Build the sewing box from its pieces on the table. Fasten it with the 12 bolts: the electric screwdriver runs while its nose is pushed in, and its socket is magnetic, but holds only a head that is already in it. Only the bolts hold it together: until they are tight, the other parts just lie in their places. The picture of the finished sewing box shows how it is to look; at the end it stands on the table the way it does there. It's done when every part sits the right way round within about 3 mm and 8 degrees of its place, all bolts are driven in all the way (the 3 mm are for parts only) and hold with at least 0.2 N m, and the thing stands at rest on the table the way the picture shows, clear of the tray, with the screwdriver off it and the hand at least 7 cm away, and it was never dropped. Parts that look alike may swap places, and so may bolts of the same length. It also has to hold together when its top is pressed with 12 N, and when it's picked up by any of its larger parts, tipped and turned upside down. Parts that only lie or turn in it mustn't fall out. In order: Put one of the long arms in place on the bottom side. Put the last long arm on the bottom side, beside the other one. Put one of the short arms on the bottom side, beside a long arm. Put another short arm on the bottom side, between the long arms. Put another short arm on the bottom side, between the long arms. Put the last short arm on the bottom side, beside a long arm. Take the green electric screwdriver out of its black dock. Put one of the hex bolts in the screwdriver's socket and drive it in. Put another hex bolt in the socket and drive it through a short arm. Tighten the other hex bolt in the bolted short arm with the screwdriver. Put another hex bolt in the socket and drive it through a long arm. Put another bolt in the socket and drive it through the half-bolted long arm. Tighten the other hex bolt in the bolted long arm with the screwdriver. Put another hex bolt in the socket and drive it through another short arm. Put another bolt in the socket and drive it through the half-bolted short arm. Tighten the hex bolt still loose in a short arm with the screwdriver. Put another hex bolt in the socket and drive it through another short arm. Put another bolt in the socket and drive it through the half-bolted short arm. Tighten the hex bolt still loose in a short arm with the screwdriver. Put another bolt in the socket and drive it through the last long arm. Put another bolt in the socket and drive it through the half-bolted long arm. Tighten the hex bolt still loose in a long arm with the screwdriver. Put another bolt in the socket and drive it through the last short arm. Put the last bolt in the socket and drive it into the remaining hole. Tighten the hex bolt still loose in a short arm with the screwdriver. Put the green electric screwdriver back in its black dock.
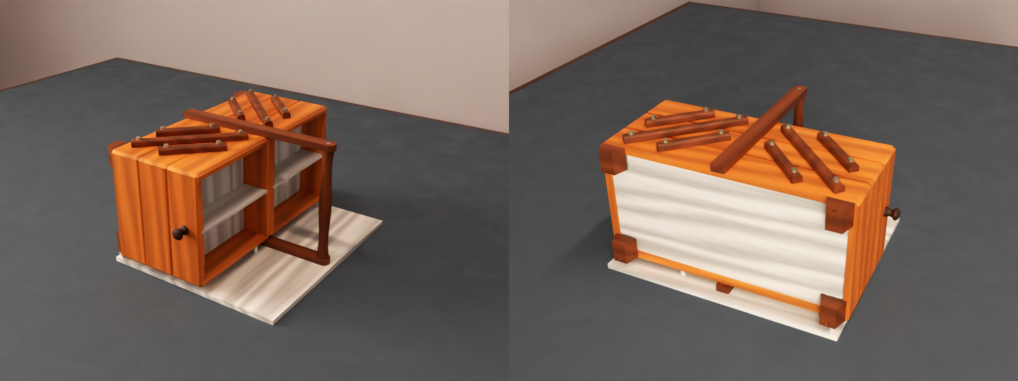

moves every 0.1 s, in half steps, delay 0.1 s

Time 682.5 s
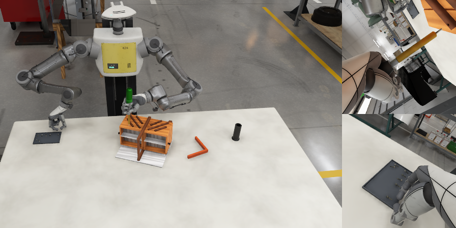C536 R346825640514597482403510478002t518538622i519564624m507547580r489544571e290772699 L453754594469509405595497468000t523435615i522458571m506460572r490463566e546776695

L511490517
L515494521
L513496519r498490493
L509498515
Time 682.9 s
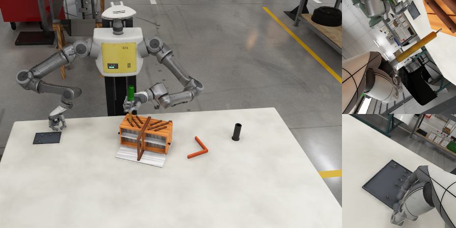C536 R346825640514597482403510478002t518538622i519564624m507547580r489544571e290772699 L455753597469509405595497468000t523435615i522458571m506460572r490463566e549776697

hold
hold
Lm501490492r499490493
hold
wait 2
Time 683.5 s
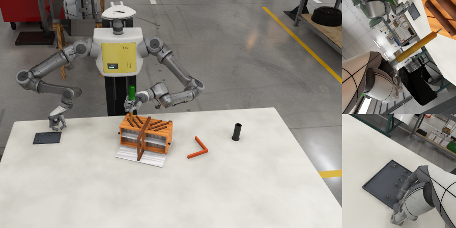C536 R346825640514597482403510478002t518538622i519564624m507547580r489544571e290772699 L456753598469509405595497468000t523435615i522458572m506460572r489463566e549776698

hold
Lm500490492
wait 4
Lm499491492r499490493
hold
hold
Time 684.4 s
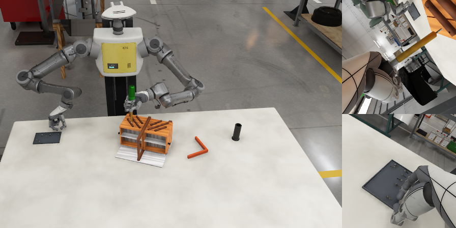C536 R346825640514597482403510478002t518538622i519564624m507547580r489544571e290772699 L456753598469509405595497468000t523435615i522458572m506460572r490463566e549776698

hold
hold
Lr500490492
Lm500491491
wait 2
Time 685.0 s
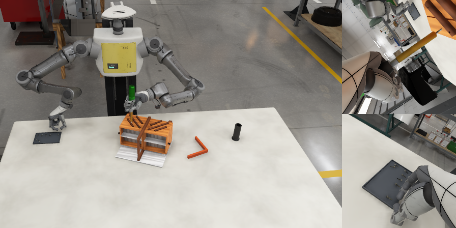C536 R346825640514597482403510478002t518538622i519564624m507547580r489544571e290772699 L456753598469509405595497468000t523435615i522458571m506460572r490463565e549776698

hold
hold
Lr499490493
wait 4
Lr498490493
Lm501490492
hold
hold
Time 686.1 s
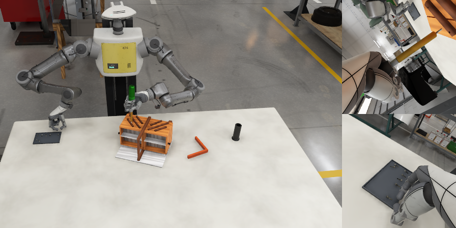C536 R346825640514597482403510478002t518538622i519564624m507547580r489544571e290772699 L456753598469509405595497468000t523435615i522458571m506460572r490463565e549776698

Lr499490492
hold
hold
Lm500490492
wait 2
R500498498t500501500i500499500 L502498498
R498502494500498500500t500502499i500498499m500500499r500500498 L501498492m499491492
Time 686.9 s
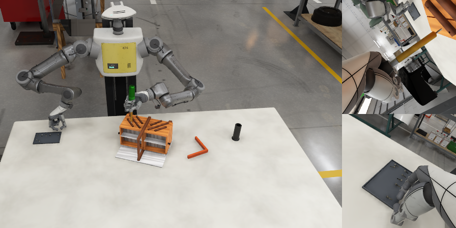C536 R346825640514597482403510478002t518538622i519564624m507547580r489544571e290772698 L456753598469509405595497468000t523435615i522458571m506460572r490463565e549776698

R495506488m500500497r500500497 L501500488
R491510479500496500500i500498499r500500497 L501500490
R493512478t500501500m500500497r500500497 L500502494
R499514486 L502502498
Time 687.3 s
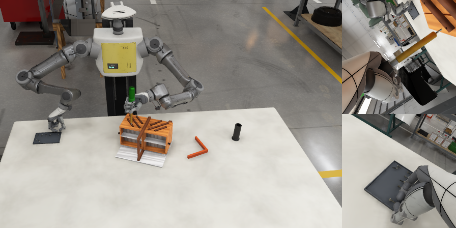C536 R345827636514597483403510476000t518539621i519562623m507547577r489544568e290772698 L456754595469509405595497468000t523435615i522458571m506460572r490463565e547777697

R500512496500498500500 L504502502
R500506502 L504500504
Rt500501500i500499500
R500500502 L498498506
